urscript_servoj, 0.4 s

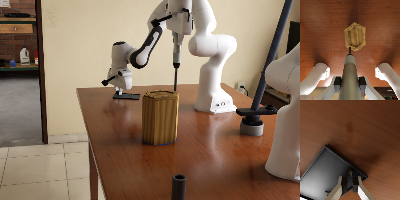R joints -87 45 46 126 -61 35 -199, 482 -665 20, 0 -1 -100, 40 -92 1, 9. L joints -16 -32 51 125 25 77 25, 380 33 416, 1 0 -100, 0 -100 0, 31. Camera 860 1435 626, -25 -92 -29, -97 25 3
servoj([-1.5113, 0.7830, 0.7981, 2.1981, -1.0604, 0.6165, -3.4664]) # right
rq_move(226) # right
servoj([-0.2750, -0.5652, 0.8858, 2.1830, 0.4289, 1.3491, 0.4356]) # left
rq_move(156) # left

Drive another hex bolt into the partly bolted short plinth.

servoj([-1.5056, 0.7911, 0.7910, 2.1914, -1.0654, 0.6149, -3.4667]) # right
rq_move(225) # right
servoj([-0.2725, -0.5657, 0.8889, 2.1961, 0.4309, 1.3375, 0.4350]) # left
rq_move(186) # left
